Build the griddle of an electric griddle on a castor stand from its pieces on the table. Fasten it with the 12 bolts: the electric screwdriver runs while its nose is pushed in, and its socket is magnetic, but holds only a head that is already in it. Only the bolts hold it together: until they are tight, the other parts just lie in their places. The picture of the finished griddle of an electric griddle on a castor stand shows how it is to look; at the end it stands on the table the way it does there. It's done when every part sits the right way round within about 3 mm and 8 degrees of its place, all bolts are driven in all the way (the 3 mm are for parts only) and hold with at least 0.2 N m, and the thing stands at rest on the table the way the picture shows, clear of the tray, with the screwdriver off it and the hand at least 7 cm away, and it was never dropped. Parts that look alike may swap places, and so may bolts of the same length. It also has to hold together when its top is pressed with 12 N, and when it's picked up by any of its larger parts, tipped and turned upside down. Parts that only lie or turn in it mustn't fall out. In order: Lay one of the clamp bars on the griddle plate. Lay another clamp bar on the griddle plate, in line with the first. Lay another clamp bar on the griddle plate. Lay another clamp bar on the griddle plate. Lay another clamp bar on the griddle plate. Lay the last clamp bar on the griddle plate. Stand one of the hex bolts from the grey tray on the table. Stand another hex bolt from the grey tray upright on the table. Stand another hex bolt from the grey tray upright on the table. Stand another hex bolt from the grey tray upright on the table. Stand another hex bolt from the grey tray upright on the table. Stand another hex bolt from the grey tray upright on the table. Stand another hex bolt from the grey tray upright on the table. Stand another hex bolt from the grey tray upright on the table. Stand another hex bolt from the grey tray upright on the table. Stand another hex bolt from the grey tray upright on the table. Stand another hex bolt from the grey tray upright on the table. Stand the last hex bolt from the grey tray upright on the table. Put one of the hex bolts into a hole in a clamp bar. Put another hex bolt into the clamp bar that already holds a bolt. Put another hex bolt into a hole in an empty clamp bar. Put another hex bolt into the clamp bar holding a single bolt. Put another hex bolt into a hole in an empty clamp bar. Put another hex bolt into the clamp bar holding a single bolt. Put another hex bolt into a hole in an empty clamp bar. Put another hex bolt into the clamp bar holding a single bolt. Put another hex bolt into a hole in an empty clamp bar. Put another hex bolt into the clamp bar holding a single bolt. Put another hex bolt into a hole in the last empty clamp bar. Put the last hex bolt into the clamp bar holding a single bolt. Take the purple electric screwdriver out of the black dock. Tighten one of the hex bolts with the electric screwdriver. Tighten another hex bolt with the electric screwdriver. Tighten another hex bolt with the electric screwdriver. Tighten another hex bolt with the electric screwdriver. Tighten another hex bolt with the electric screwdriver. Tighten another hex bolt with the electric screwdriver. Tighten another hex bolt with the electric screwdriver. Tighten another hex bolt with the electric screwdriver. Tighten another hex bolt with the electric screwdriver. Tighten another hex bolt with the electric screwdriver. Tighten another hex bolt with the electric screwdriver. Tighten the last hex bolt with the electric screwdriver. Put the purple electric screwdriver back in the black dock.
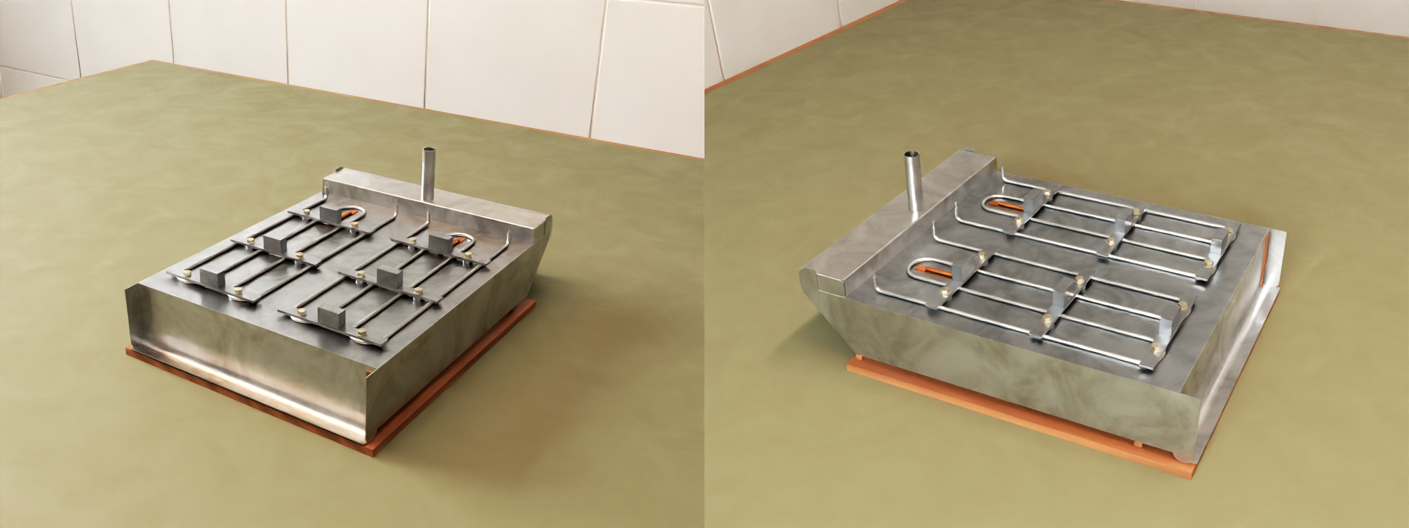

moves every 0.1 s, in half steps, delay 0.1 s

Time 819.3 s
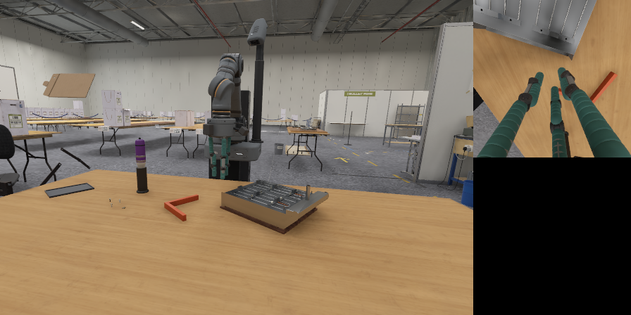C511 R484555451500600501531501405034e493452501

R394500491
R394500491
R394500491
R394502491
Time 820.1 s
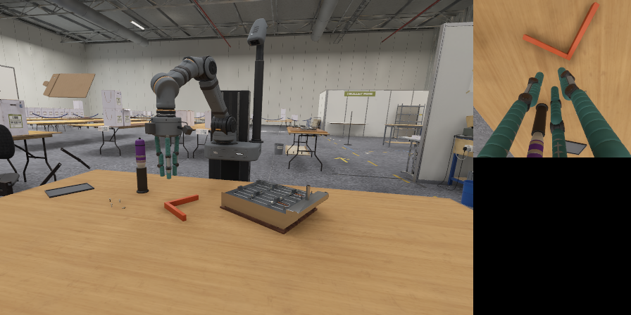C511 R434555446501600500532500405034e461458493

R396500489
R396502489
R399502492
R406504492
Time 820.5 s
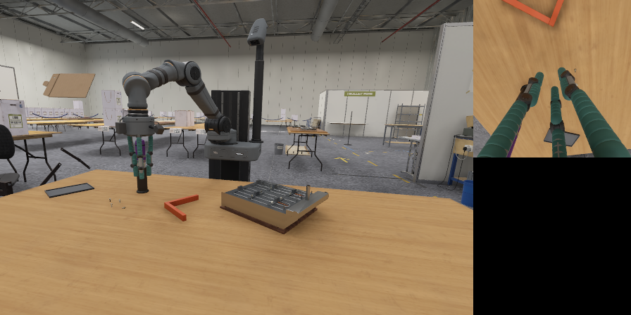C511 R412555444501600500532500405034e445465490

R420512493
R439524494
R461540496
R480552497
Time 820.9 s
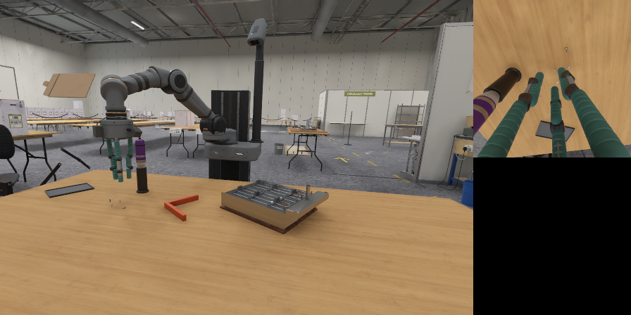C511 R398561443501600500532500405034e434473488

R492554497
R500548497
R501536498
R499524502
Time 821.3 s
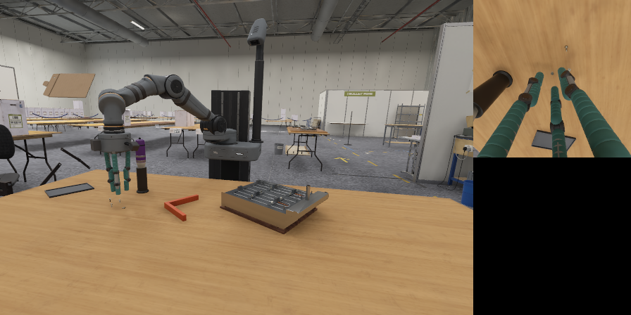C511 R397570443501600500532500405034e432477486

R499514502
R500508500
hold
hold
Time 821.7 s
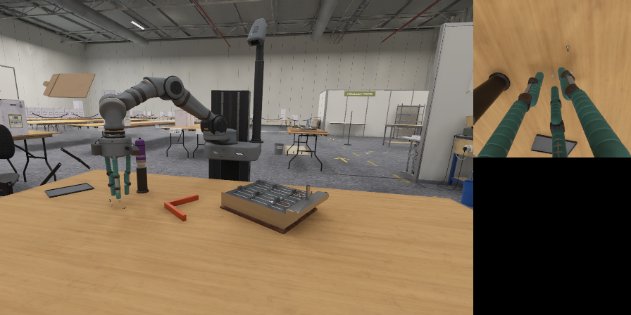C511 R397573443500600500532500405034e432478485

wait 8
R500500500500500500481
R500502500
R498506499
R497510500
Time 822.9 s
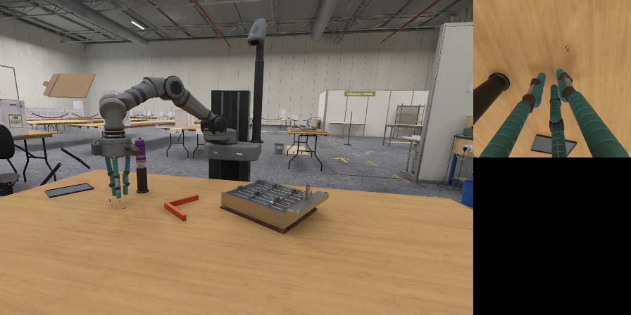C511 R397574443500600500532500405016e432479485

R497512500
R499512502
R500514500
R500514500
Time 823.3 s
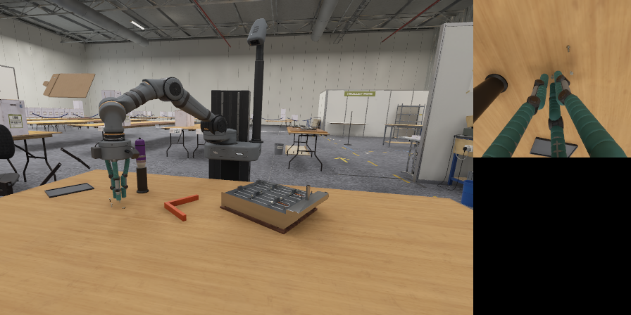C511 R396577443500600500532500405015e431480485

R500512500
R500508500
hold
hold
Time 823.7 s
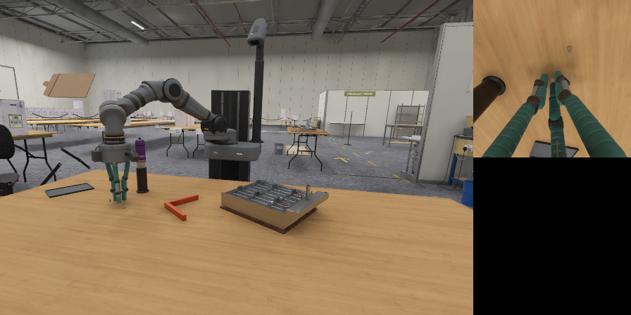C511 R396578443500600500532500405015e431481484

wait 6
R500500500500500500485
hold
hold
hold
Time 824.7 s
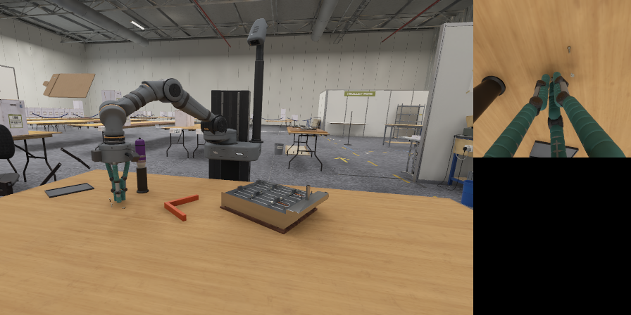C511 R396578443500600500532500405006e431481484

hold
hold
hold
hold
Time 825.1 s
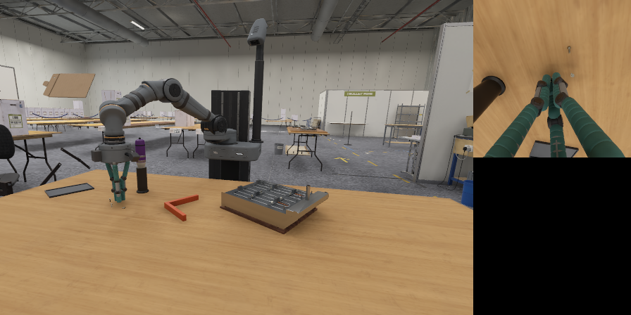C511 R396578443500600500532500405006e431481484

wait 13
R500494500
R500488500
R509484502
R521486506
R538488509
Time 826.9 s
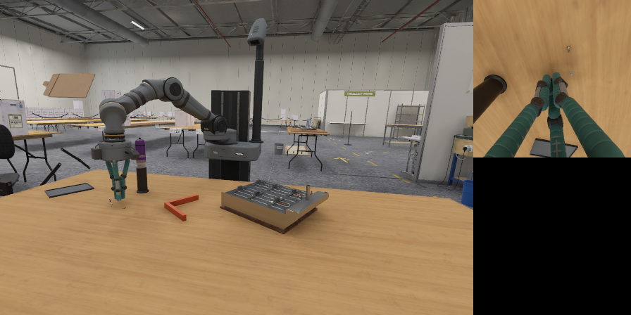C511 R397576443500600499532499405006e433478485

R557490510
R576488515
R591488518
R600486520
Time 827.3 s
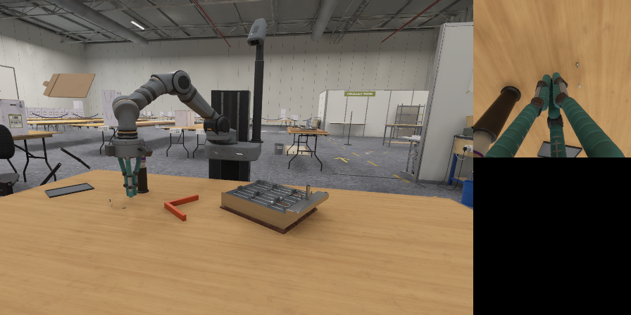C511 R409574445500600499532499405006e441472487

R603486520
R602488521
R602488521
R602486521
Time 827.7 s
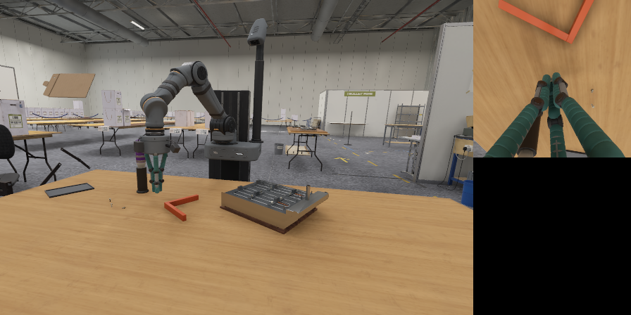C511 R434571450500600499532499405006e462460492

R600488520
R601490518e574482518
R602488517
R601486518
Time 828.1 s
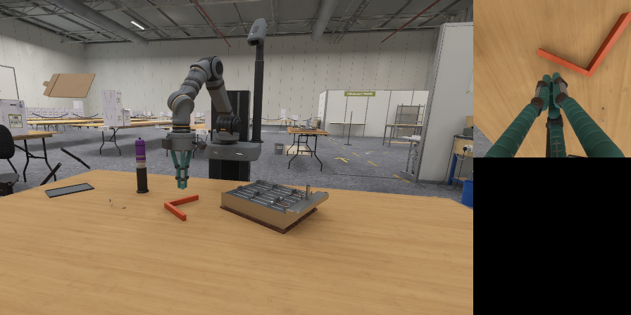C511 R456568455500600499532499405006e478455497

R600486520
R600486520
R600486520
R601486518
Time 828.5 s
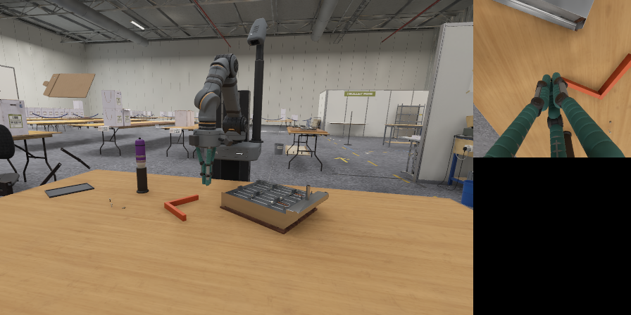C511 R478565459500600499532499405006e492452503

R601486518
R601486518
R601486518501500498500
R598486519
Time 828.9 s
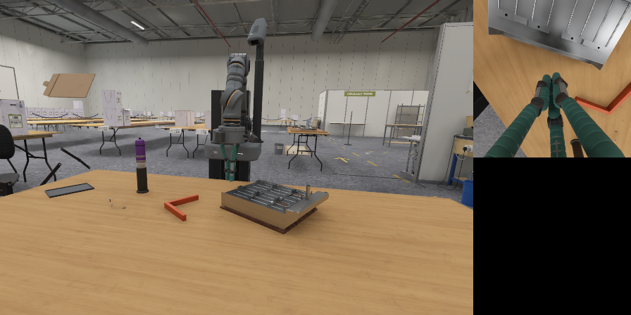C511 R498562462500600500532500405006e502450508

R594488518
R581492516
R566494512
R544500508
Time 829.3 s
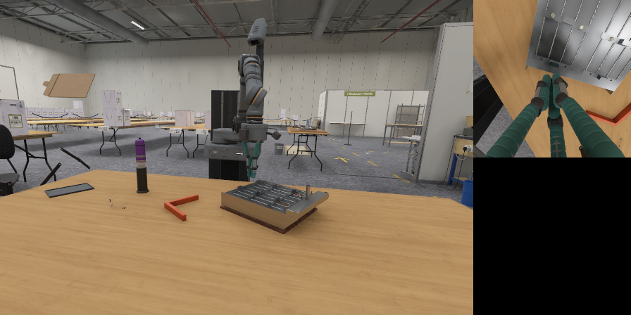C511 R520559467500600500532500405006e514450513

R526504505
R512506501
R503506500
R500506500
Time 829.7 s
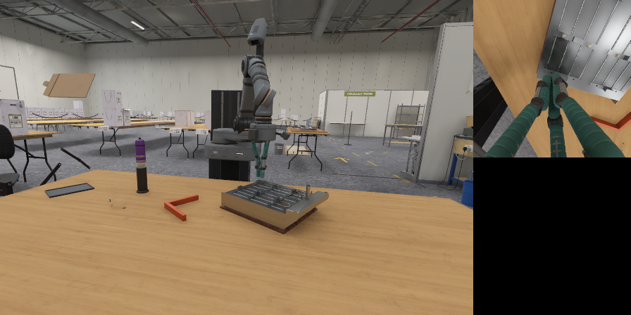C511 R525560468500600500532500405006e516450513

hold
hold
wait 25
R503500500499500502500
R506500499
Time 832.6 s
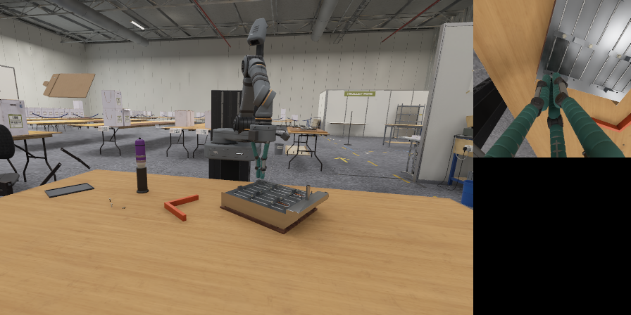C511 R525560468500600500532500405006e517450513

R507500500500500503500
R506502499500500503500
R503506500
R500508500
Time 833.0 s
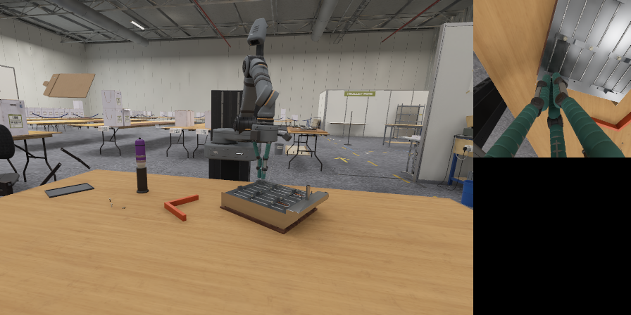C511 R527561467498600500532501405006e518451513

R500508500
R500506500
hold
hold
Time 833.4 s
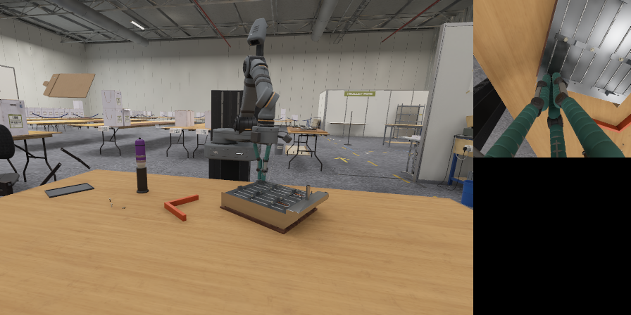C511 R527562468498600500532501405006e518451512

hold
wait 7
R500504500
R500508500e503510502
R500512500
